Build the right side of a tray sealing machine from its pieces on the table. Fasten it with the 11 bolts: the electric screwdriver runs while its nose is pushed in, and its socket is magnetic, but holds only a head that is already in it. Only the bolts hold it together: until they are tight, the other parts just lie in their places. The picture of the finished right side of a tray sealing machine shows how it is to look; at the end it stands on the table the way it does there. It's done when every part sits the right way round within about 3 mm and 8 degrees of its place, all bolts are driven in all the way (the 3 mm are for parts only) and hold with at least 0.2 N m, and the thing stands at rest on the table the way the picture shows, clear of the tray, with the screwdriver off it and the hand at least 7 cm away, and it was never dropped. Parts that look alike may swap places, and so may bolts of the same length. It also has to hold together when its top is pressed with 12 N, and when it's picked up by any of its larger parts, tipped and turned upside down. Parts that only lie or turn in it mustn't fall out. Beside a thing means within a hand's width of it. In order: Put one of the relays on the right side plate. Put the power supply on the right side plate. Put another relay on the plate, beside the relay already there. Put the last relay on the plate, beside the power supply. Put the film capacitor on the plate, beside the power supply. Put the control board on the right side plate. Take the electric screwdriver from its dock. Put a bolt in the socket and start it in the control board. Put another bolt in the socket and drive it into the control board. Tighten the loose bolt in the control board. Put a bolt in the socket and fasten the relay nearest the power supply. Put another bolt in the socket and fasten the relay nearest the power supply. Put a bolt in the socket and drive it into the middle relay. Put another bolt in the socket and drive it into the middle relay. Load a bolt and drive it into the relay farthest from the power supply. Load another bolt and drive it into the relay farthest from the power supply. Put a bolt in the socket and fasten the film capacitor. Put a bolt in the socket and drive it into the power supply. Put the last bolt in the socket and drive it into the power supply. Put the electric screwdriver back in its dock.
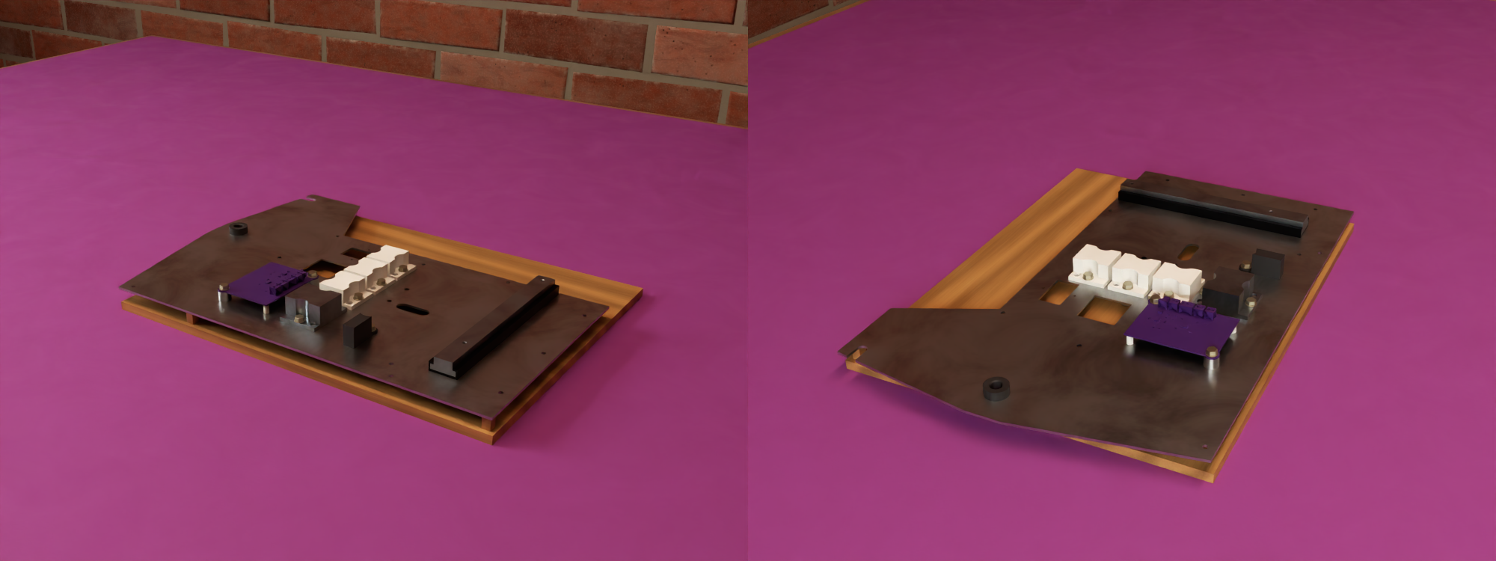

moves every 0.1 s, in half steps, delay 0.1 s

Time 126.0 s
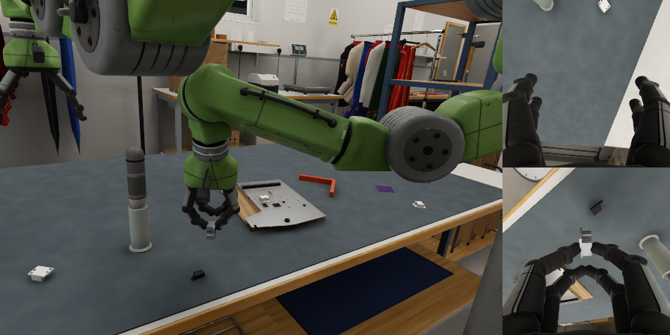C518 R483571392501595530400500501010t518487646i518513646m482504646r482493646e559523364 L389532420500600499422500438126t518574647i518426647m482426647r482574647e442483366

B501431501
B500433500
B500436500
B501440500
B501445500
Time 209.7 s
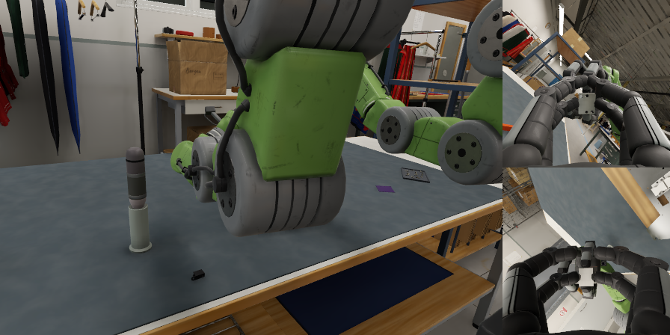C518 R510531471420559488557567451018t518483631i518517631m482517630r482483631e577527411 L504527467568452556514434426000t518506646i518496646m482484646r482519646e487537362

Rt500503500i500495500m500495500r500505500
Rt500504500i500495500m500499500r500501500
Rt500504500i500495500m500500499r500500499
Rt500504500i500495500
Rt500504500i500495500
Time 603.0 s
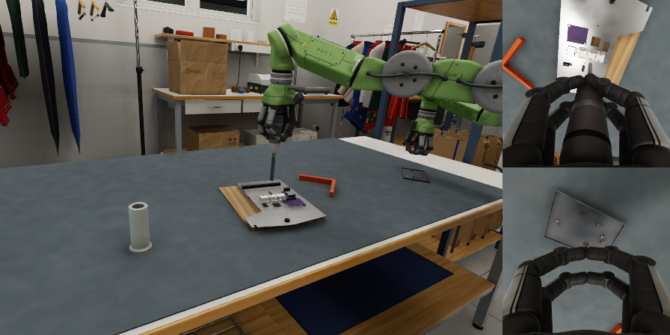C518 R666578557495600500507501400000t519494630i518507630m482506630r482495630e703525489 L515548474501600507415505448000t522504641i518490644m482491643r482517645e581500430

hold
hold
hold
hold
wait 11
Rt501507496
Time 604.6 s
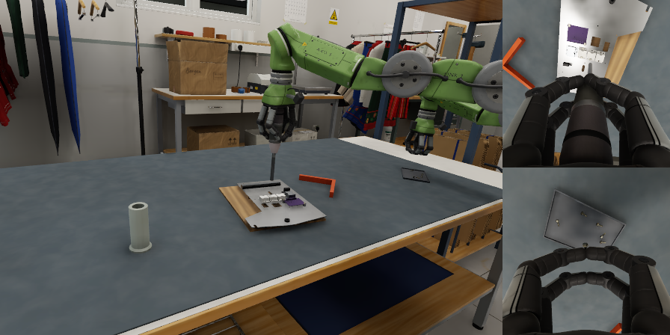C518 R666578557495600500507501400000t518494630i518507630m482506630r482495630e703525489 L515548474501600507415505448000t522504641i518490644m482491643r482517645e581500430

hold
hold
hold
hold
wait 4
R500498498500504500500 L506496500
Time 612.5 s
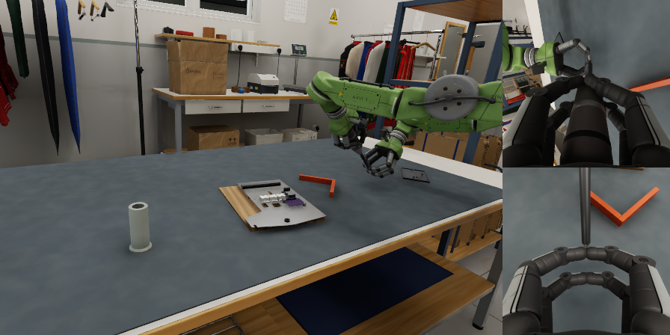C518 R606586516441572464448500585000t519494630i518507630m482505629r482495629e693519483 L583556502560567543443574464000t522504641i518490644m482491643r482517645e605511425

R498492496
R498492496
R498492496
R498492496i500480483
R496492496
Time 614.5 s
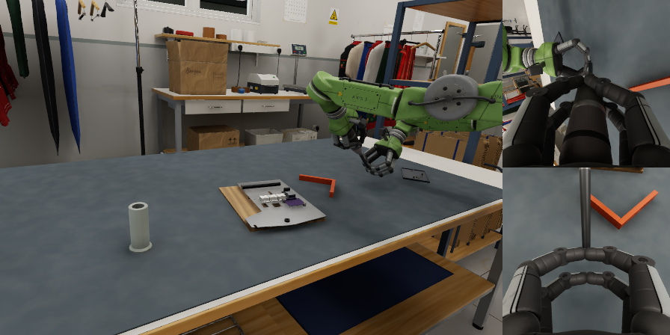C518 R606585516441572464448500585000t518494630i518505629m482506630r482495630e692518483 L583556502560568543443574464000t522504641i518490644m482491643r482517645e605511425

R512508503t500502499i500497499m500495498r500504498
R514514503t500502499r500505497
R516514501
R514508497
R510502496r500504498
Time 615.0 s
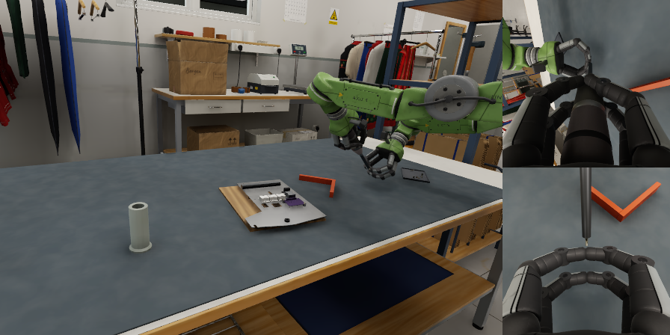C518 R609588517441572464448500585000t518495630i518505629m482506630r482495630e693519483 L583556502560567543443574464000t522504641i518490644m482491643r482517645e605511425

R508500496m500496498
hold
hold
hold
Rt500502499
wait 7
R504498500i500498499
R508496504t500500499i500500499m500499499r500501499
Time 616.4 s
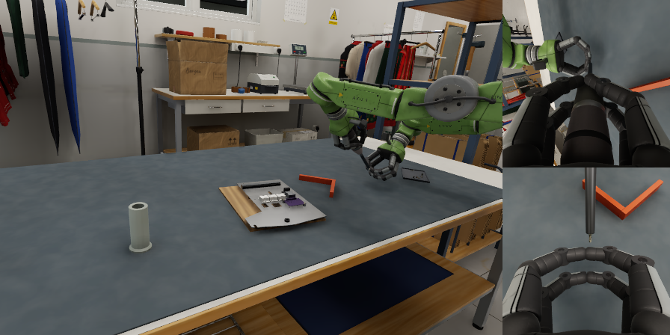C518 R609589517441572464448500585000t518495630i518505629m482506630r482494630e694520482 L583556502560567543443574464000t522504641i518490644m482491643r482517645e605511425

R518494507498504498500t500496501i500504501m500502500r500497500 L500496498
R535492512492512490500t500495500i500506501m500504500r500495500 L496494494500498504500
R551492518485524481500t500496500e520504497 L485492489498498506500
R567494525479538469500t500498500 L469490481494500510500
R577498527474550459500 L455486476493500514500
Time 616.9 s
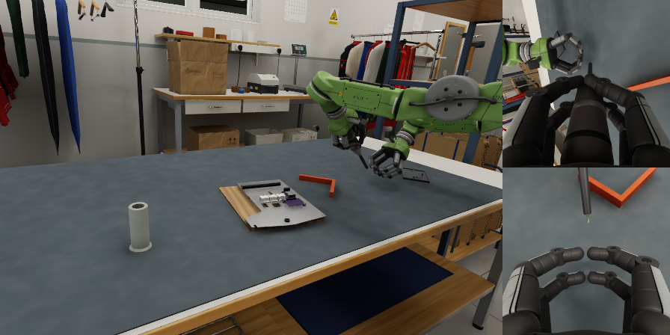C518 R616587520443574465457509590004t518490630i518510630m482510630r482490631e697520482 L581556501558569544442573463000t522504641i518490644m482491643r482517645e605511424

R581500528472560453500m500501500e518488497 L445484470491500516500
R581504528472566451500 L438484467489500519500
R581502528474572451500e516490499 L436484465489500521500
R581500528478574453500e514496497 L438484465487500523500
R577502529480574455500 L440484465487500521500
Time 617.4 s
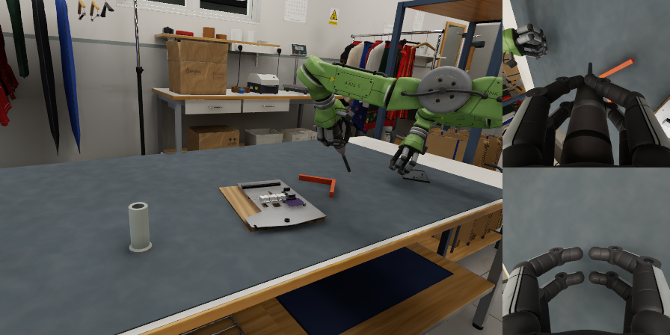C518 R638588528459587473521538590006t518489631i518511630m482511630r482489631e703517480 L565553493547580537431559458000t522504641i518490644m482491643r482517645e599506425

R575502529484576457500e508490504 L438486463489500521500
R571504531488580458500e506498502 L438488465489500521500
R570506533492580458500 L438488467489500521500
R568506533496582460500 L436488465489500523500
R566508533500580464500e502502508 L436492465489500523500
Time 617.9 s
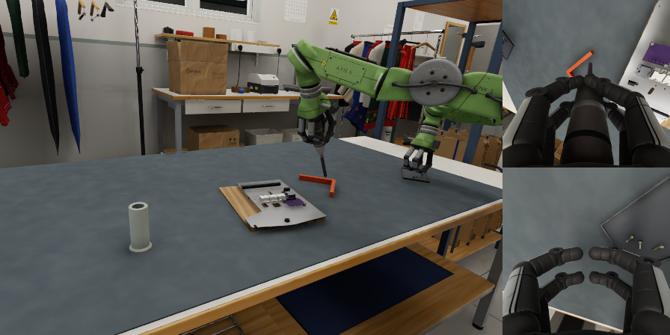C518 R658590537479596483586526543006t518489631i518511630m482511630r482489631e706515480 L547551483531591527422541452000t522504641i518490644m482491643r482517645e593503425

R559510529503572470500 L438492467487498521500e478496505
R547508526503560476500e500506510 L441492469487498521500
R535502520503542482500 L441490469489500523500e480496505
R523504511504524490500 L443498469489500521500
R510498506504510496500 L447500472489500519500
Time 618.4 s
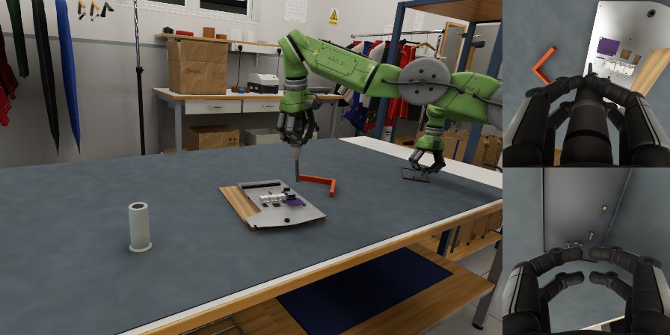C518 R672592545496600491599502485006t518489631i518511630m482511630r482489631e707516482 L529550474513598516417520448000t522504641i518490644m482491643r482517645e588503426

L457510476491500516500
L471516483495500512500
L486518491496500508500
L496514496
L502508500
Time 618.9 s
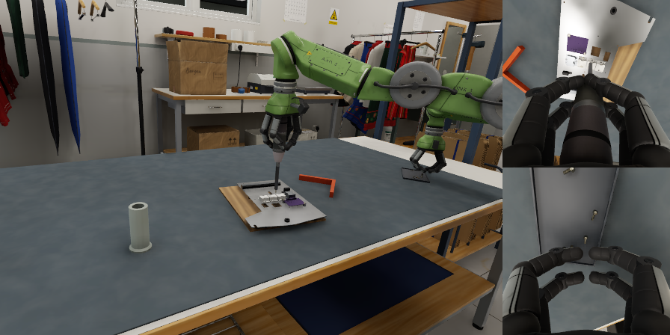C518 R673592546498600493598501481006t518489631i518511630m482511630r482489631e707515482 L518554468502600508415506447000t522504641i518490644m482491643r482517645e584506426

hold
L504498500
hold
hold
hold
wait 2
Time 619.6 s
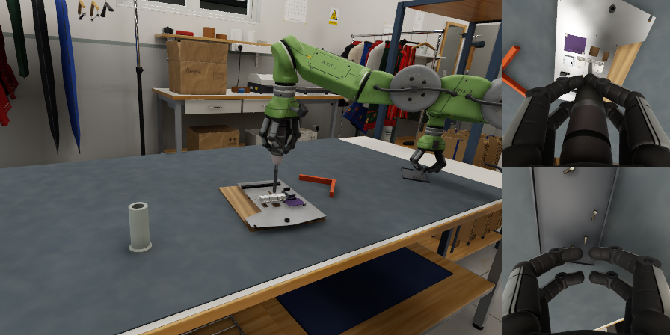C518 R673592546498600493598501481006t518489631i518511630m482511630r482489631e707515482 L518555468501600508415505447000t522504641i518490644m482491643r482517645e584507426

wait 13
L504498498
L504502498
L504508496
L504512496
L504508496
L504502498
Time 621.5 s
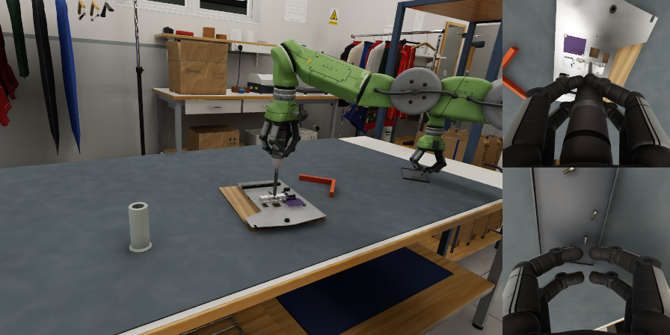C518 R673592546498600493598501481006t518489631i518511630m482511630r482489631e707515482 L518559468501600508415505448000t522504641i518490644m482491643r482517645e585509426

hold
hold
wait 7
L504496500
L504502500
L504508498
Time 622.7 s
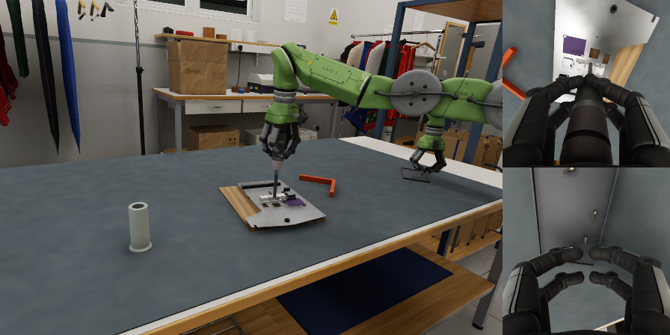C518 R673592546498600493598501481006t518489631i518511630m482511630r482489631e707515482 L518559468501600508415505447000t522504641i518490644m482491643r482517645e585509426

L504510498
L502508498
L504512498
hold
L502510500
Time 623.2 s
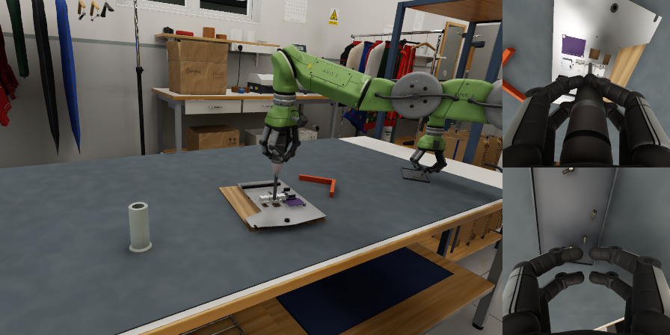C518 R674592546498600493598501481006t518489631i518511630m482511630r482489631e707515482 L518561468501600509415505448000t522504641i518490643m482491643r482517645e585511426

L502510498
L504510498
hold
hold
hold
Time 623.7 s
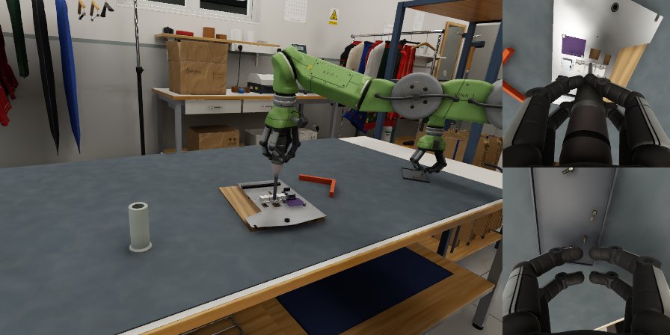C518 R674592546498600493598501481006t518489631i518511630m482511630r482489631e707515482 L518562468501600509415505448000t522504641i518490643m482491643r482517645e585511426

hold
hold
Le502492500
L502510498
R500500498 L502512498
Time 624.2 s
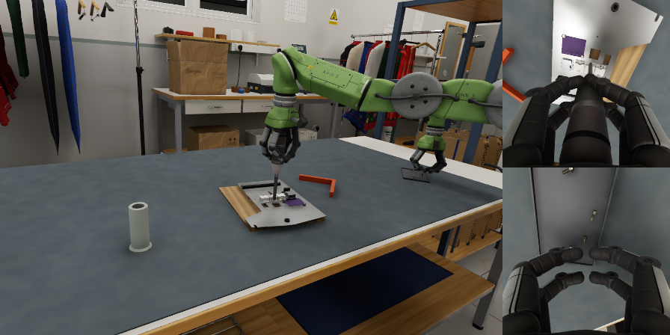C518 R674592546498600493598501481006t518489631i518511630m482511630r482489631e707515482 L518562468501600508415505447000t522504641i518490643m482491643r482517645e585510426

R502506498
R500510500500498500500e498514504
R500518500
R500522500500496500500 L504510498
R500524500e498516504
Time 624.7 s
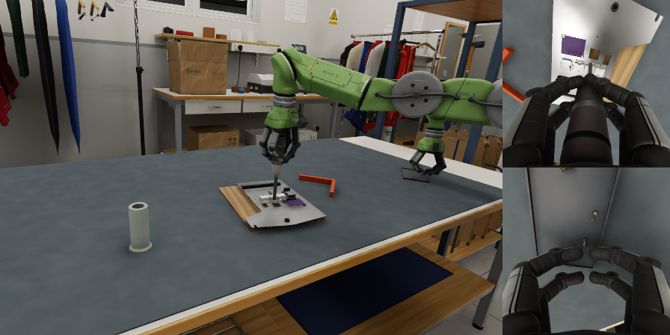C518 R674595546498600492598501482006t518489631i518511630m482511630r482489631e707517483 L518562468501600508415505447000t522504641i518490643m482491643r482517645e585510426

R500524498500498500500 Le502502500
R500518498
R498510500 L502512498
R500506498
R500506498
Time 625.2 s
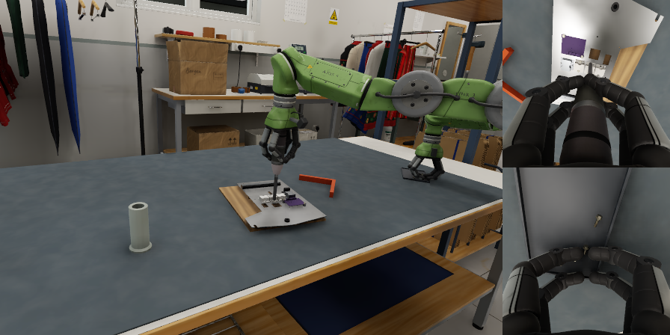C518 R673600546498600492599501483006t518489631i518511630m482511630r482489631e706519483 L518562468501600509415505447000t522504641i518490643m482491643r482517645e585510426

Ri500501502
hold
Rt500504500i500498502m500497501r500504500 L504512498
Rt500505500i500497501m500496501r500505500
Rt500505500i500496501m500495500r500505500
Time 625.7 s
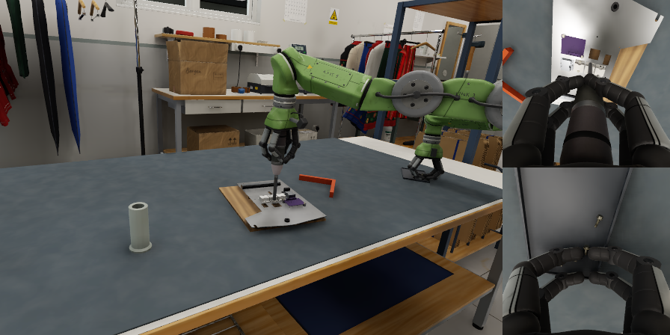C518 R673600546498600493599500483004t518490631i518510630m482510630r482490631e706519483 L518563468501600509415505447000t522504641i518490643m482491643r482517645e585510426

R502504498t500504500i500496501m500496500r500504500
Rt500500499i500499500m500498499r500502498 L504512498
Rt500503497i500495497m500494496r500506496
Rt500505495i500491494m500491493r500509493
Rt500506496m500491494r500510494
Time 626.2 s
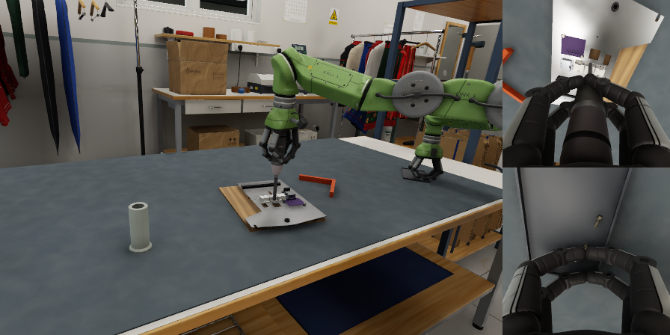C518 R673600546498600493599500483000t518493630i518507630m482506630r482494630e706519483 L518563468500600509415505447000t522504641i518490643m482491643r482517645e585510426

Ri500491495m500491495 L502512498
hold
L504512498
hold
hold
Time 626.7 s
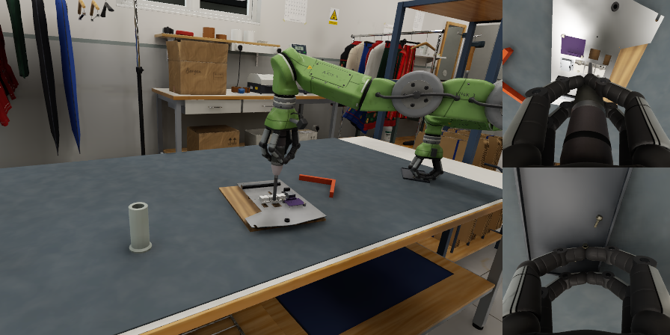C518 R673600546498600493599500483000t518493630i518507630m482506630r482494630e706519483 L518563468501600509415505447000t522504641i518490643m482491643r482517645e585510426

hold
Rt500508495i500488493m500488493r500513492
R502500498t500509494i500487492m500487492
R502494498e502508500
R502486498r500514491
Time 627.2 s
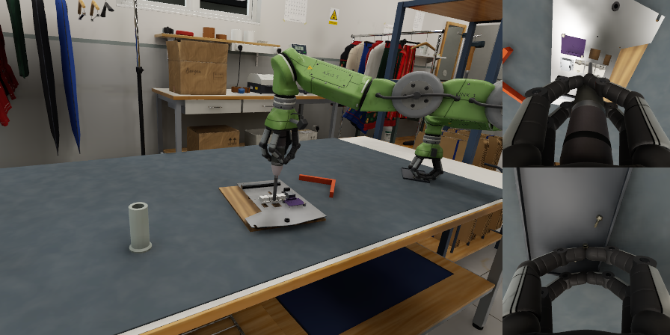C518 R673600546498600493599500483000t518493630i518507630m482506630r482495630e706519483 L518563468500600509415505447000t522503641i518490643m482491643r482517645e585510426

R500478498
R500474500
R500480498 L504512496
R500486500 L504514498
R500492498
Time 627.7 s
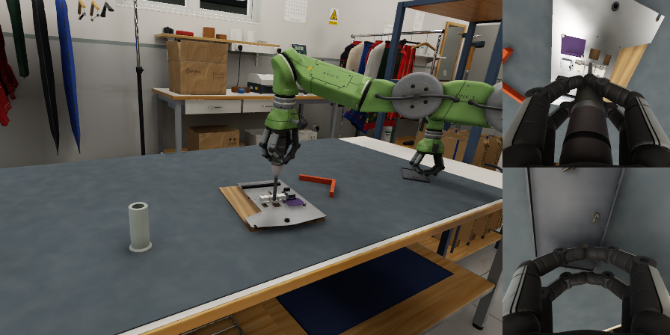C518 R673595546498600493599501483000t518494630i518507630m482506630r482495630e707518482 L518563468500600509415505447000t522503641i518490643m482491643r482517645e585511426

hold
hold
R500500500
hold
hold
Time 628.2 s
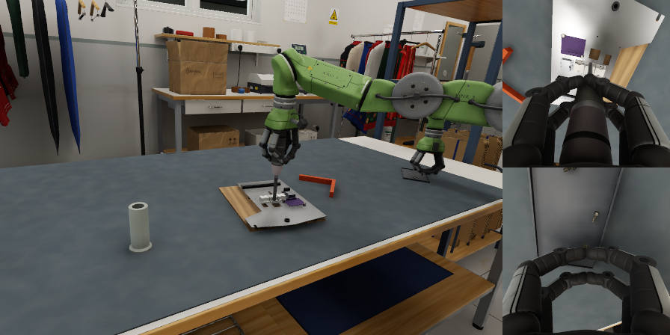C518 R674594546498600492599501483000t518494630i518507630m482506630r482495630e707518482 L518563468500600509415505447000t522503641i518490643m482491643r482517645e585511426

L504508496
L504500496
L502486498
L504470498
L504462498
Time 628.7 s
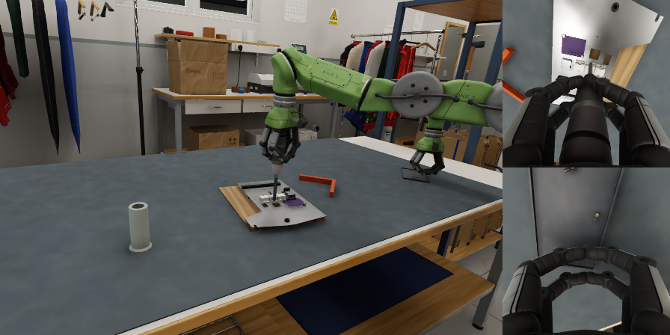C518 R673594546498600492599501483000t518494630i518507630m482506630r482495630e707518482 L518562468501600508415505447000t522504641i518490644m482491643r482517645e585510426

Ri500486491 L504466498
L504482498
L502490498
Rt500509494
hold
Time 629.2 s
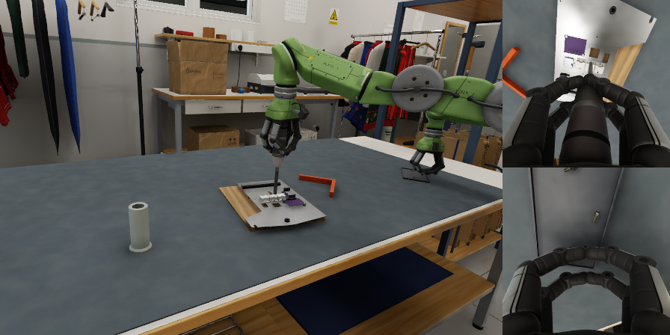C518 R673594546498600492599501483000t518493630i518507630m482506630r482495630e707518482 L518557467501600508415505447000t522504641i518490644m482491643r482517645e585507426

hold
L504494500
Ri500488493m500486492
Rt500508495
hold
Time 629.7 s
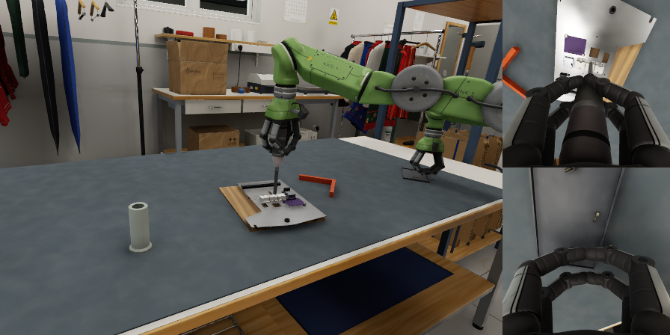C518 R673594546498600492599501483000t518495630i518505629m482505630r482495630e707518482 L518556468501600508415505447000t522504641i518490644m482491643r482517645e585507426

hold
R496494496500492504500 L508494502502500500500
R488486493498482508500e498504500 L516492505504500496500
R471474487499466514500 L531490511506500492500
R455464484499448520500 L543490518507500488500
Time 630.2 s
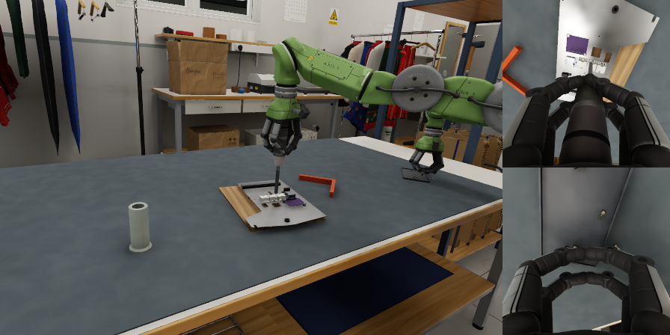C518 R672593545496600492599503490000t518495630i518505629m482505630r482495630e707518482 L519556468502599510415507447000t522504641i518490644m482491643r482517645e586507426

R443462479499434528500 L553490526509500484500
R437464475502424534500 L559490531511500481500
R433474473506420536500 L564492533513500479500
R431486473508418538500 L565492531513500479500
R431494471512420540500 L567494529511502479500e516504499
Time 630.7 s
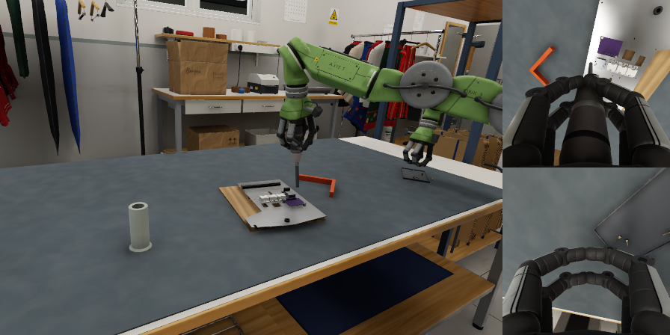C518 R655584539478596485582527550000t518495630i518505629m482505630r482495630e705518481 L533554476517597519418524449000t522504641i518490644m482491643r482517645e590505425

R431496469516422543500 L569494531513502479500
R433500469518422545500 L569494531513500479500
R431500471520424545500 L570494533513500477500
R433514469524426547500 L570498533513500477500
R434524467526428549500 L568500535511500479500e514518503
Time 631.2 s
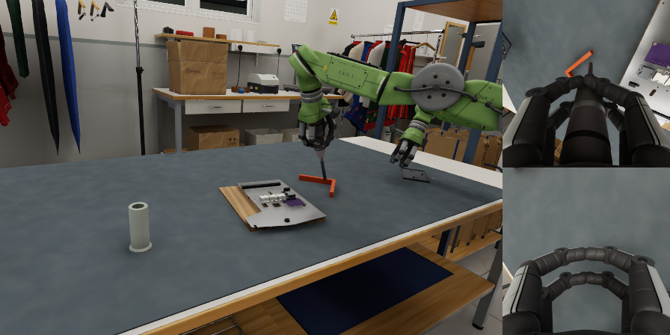C518 R635583531457587474513534593000t518495630i518505629m482505630r482495630e702524481 L552554486534589530424545453000t522504641i518490644m482491643r482517645e596506425

R438534465526436547500e486532505 L568502535511502479500
R443536469526446543500 L570502535513502477500e516524503
R451522474519462533500e484514505 L570500535513500477500
R463512474513476521500 L572506535511500479500
R469494479 L561502531511500481500
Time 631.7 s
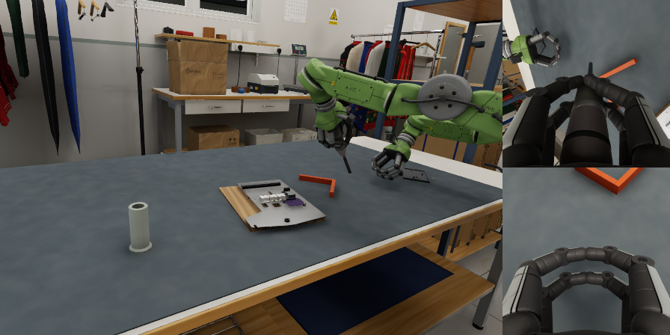C518 R617591523443574464452505588000t518495630i518505629m482505630r482495630e698533482 L570555496550577539434563459000t522504641i518490644m482491643r482517645e601511425

R475494479502498504500 L555508524509500484500
R477488483 L539502516507500488500
R481490487 L524500509506502492500
R488492491 L512498505
R492496492 L506498502
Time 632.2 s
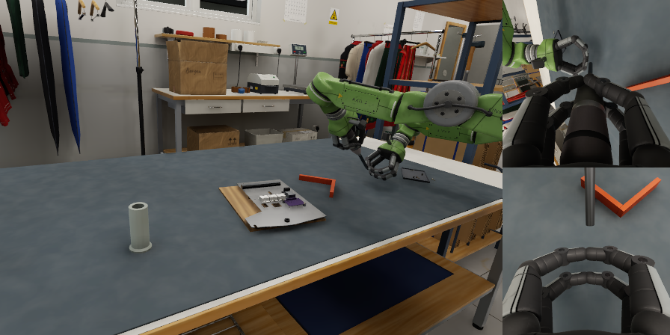C518 R610589518441572464448500585000t518495630i518505629m482505630r482495630e696532481 L582556502559567545443574465000t522504641i518490644m482491643r482517645e605514425

hold
hold
R502498500
hold
hold
Rt500510493i500485490m500484489r500517489
Rt500511493i500484489m500482488r500518488
Rt500511492r500518487
Ri500483488
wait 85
R506496500502498500500t500510493i500484489m500483488r500517488
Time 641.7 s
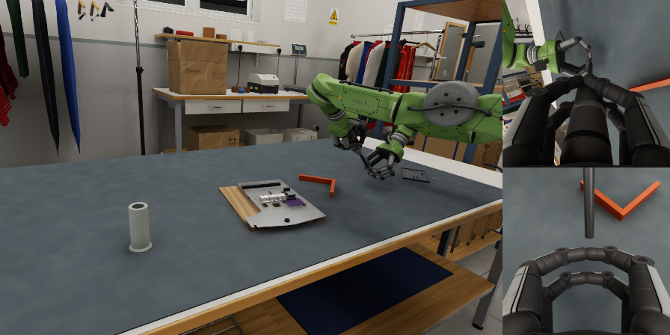C518 R608588517441572464448500586000t518495629i518505629m482505630r482495630e695532481 L583556503560566545443575465000t522504641i518490644m482491643r482517645e605514425

R514494503506496500500t500505496i500491494m500490493r500510493
R527490511512492497500t500497500i500500499m500500499r500499499
R545484520520486497500t500494501i500505501m500505501r500494501
R563478527528480495500i500506502m500505501
R577474531532474493500
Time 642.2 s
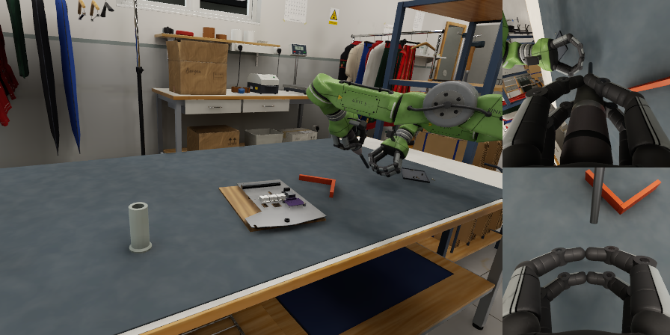C518 R616586521445577468441491581001t518491630i518508630m482508630r482492630e697531480 L583556503560566545443575466000t522504641i518490644m482491643r482517645e605514425

R586470534536468490500
R588468536537466486500
R586468538535466486500
R588468538533464485500
R588468538531464483500
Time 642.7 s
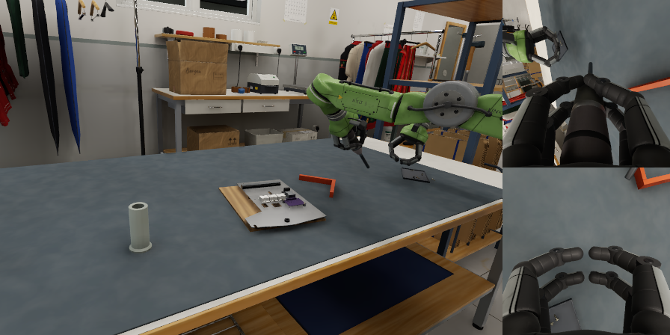C518 R639578532460590483420474554006t518489631i518511631m482511631r482489631e704530477 L583556503560566545443575466000t522504641i518490644m482491643r482517645e605514425

R586466536529462483500
R586466534529462481500
R586468534527462479500
R586468536525460477500
R586470536525460477500
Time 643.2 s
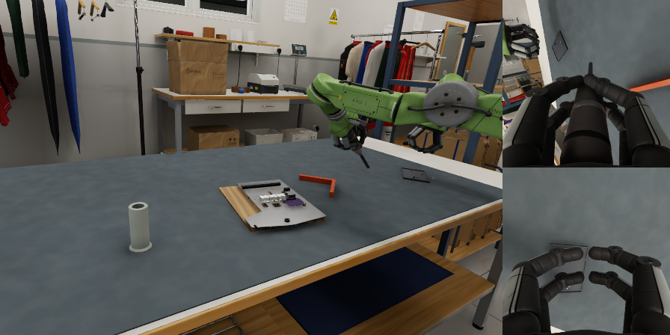C518 R662570542479598498403479516006t518489631i518511631m482511631r482489631e709527476 L583556503560566545443575466000t522504641i518490644m482491643r482517645e605514425

R584474532523462477500
R571478527517468479500e506512506
R557482521513474481500
R539486516509482486500
R522490509506490492500
